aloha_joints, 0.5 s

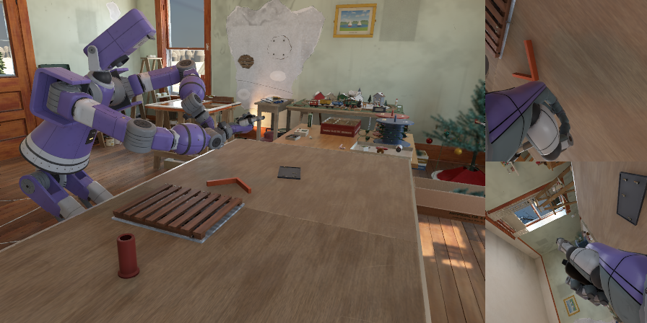R joints 103 12 -86 68 86 26 134, 683 142 1038, 16 66 73, 82 33 -48, 0, tips 67 95 79, 21 34 77, 5 29 63, -11 28 59. L joints 144 36 -123 116 56 -68 -12, 565 174 881, 57 67 -48, -25 69 67, 0, tips 17 -40 107, 19 -52 108, 6 -45 62, -10 -44 55. Torso joints 326. Base. Camera 903 -1244 1237, -17 94 -29, 98 18 2
[2.515, 0.627, -2.142, 2.025, 0.971, -1.179, -0.206, 0.00, 0.017, -0.040, 0.107, 0.019, -0.052, 0.108, 0.006, -0.045, 0.062, -0.010, -0.044, 0.055, 1.798, 0.217, -1.500, 1.184, 1.509, 0.453, 2.343, 0.00, 0.067, 0.095, 0.079, 0.021, 0.034, 0.077, 0.005, 0.029, 0.063, -0.011, 0.028, 0.059, 0.326, 0.000, 0.000, 0.000]

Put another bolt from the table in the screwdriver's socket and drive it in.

[2.514, 0.614, -2.137, 2.016, 0.974, -1.190, -0.200, 0.00, 0.019, -0.056, 0.097, 0.023, -0.036, 0.096, 0.006, -0.044, 0.063, -0.010, -0.044, 0.055, 1.799, 0.218, -1.498, 1.187, 1.514, 0.447, 2.339, 0.00, 0.064, 0.096, 0.079, 0.021, 0.034, 0.073, 0.005, 0.031, 0.061, -0.011, 0.029, 0.058, 0.326, 0.000, 0.000, 0.000]
